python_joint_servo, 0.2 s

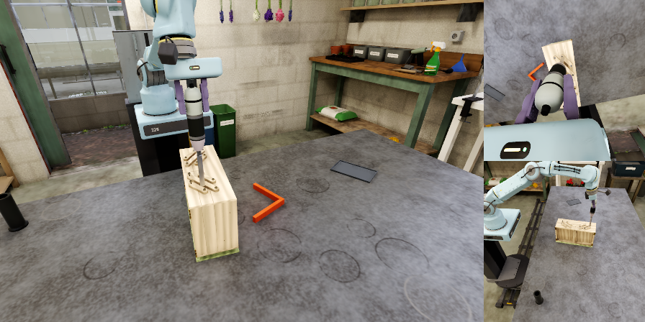R joints -12 56 -42 44 11 88 145, 781 -19 375, 26 -3 -97, -11 -99 0, 33. Torso joints 586. Base. Camera 1273 -111 521, -81 34 -48, 40 92 -2
arm.servo_j([-0.217, 0.985, -0.737, 0.761, 0.185, 1.528, 2.539])
arm.gripper.move(0.033)
torso.move(0.586)
base.move(0.000, 0.000, 0.000)

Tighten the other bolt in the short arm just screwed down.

arm.servo_j([-0.254, 0.908, -0.739, 0.934, 0.208, 1.435, 2.511])
arm.gripper.move(0.020)
